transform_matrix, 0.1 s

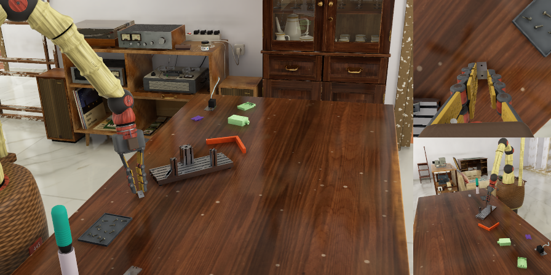R 427 256 49, 19 -18 -97, -71 -70 -1, 17. Base. Camera 1080 -1019 809, -28 88 -39, 96 29 -4
matrix: 0.679 -0.710 0.189 0.427 -0.687 -0.704 -0.180 0.256 0.261 -0.008 -0.965 0.049; gripper: 0.017
base: 0.000 0.000 0.000

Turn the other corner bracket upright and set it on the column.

matrix: 0.680 -0.730 0.061 0.430 -0.730 -0.683 -0.024 0.249 0.059 -0.028 -0.998 0.050; gripper: 0.010
